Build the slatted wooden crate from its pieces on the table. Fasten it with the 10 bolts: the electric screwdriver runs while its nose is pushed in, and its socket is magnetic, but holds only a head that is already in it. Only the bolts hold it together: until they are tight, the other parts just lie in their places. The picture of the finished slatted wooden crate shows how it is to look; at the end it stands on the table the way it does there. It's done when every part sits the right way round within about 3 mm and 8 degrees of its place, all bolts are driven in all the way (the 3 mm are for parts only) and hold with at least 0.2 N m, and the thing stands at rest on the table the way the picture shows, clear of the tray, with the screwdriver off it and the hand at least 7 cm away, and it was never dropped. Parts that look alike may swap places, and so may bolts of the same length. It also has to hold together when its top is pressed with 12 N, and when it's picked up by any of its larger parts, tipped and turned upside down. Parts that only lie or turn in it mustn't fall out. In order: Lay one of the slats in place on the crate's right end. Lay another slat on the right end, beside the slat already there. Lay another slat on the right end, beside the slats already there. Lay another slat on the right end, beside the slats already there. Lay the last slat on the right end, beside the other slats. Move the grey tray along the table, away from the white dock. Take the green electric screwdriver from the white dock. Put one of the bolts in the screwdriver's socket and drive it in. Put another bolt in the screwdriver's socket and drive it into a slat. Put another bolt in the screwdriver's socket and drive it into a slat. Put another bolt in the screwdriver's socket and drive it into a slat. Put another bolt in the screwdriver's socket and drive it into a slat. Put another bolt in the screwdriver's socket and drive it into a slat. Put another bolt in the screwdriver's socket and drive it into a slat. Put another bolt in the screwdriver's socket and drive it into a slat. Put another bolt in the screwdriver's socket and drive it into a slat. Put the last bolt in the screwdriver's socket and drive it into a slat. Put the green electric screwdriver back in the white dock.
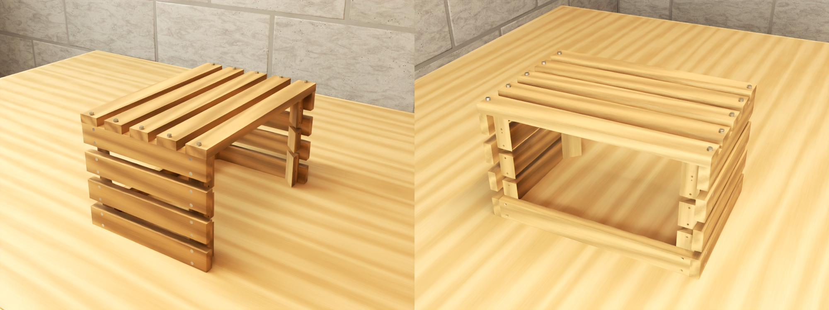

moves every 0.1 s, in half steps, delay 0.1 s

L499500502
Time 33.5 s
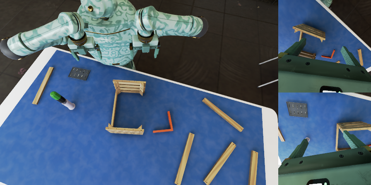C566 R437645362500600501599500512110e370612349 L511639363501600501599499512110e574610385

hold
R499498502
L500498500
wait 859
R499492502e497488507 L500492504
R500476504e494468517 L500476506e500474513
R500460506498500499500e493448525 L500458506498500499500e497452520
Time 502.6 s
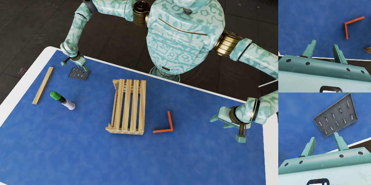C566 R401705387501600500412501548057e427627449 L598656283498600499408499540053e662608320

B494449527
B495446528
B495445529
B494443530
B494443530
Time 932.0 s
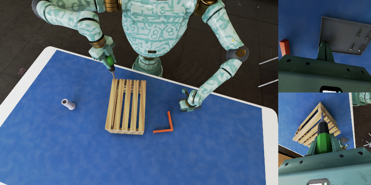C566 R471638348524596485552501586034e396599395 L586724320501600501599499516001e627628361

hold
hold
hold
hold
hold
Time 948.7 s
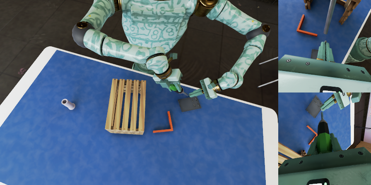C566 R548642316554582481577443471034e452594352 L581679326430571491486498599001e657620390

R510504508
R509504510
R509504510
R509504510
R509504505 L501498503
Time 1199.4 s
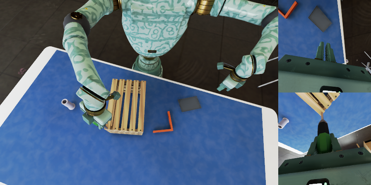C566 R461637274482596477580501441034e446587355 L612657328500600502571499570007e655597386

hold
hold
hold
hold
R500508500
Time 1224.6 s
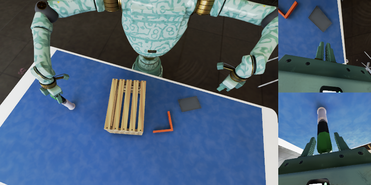C566 R385678317482596477581501441058e394605400 L612657328500600502571499570007e655597386

R500438500
R500426500
R499420502
R499416502
R500428500
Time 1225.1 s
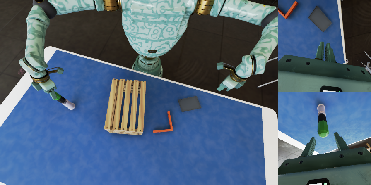C566 R385660317482596477581501441058e393600402 L612657328500600502571499570007e655597386

R500448500
R500472500
R500488500
hold
hold
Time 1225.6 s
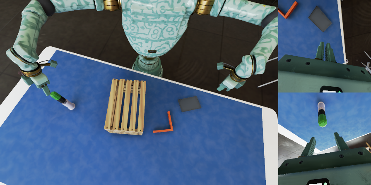C566 R385650317482596477581501441058e394599402 L612657328500600502571499570007e655597386

hold
hold
hold
hold
hold
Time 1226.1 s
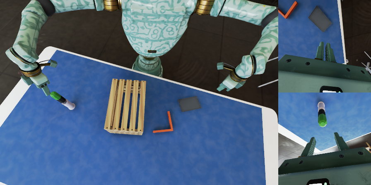C566 R385650317482596477581501441058e394599402 L612657328500600502571499570007e655597386

hold
hold
hold
hold
hold
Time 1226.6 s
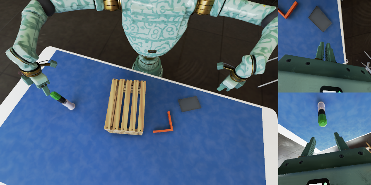C566 R385651317482596477581501441058e394599402 L612657328500600502571499570007e655597386

done
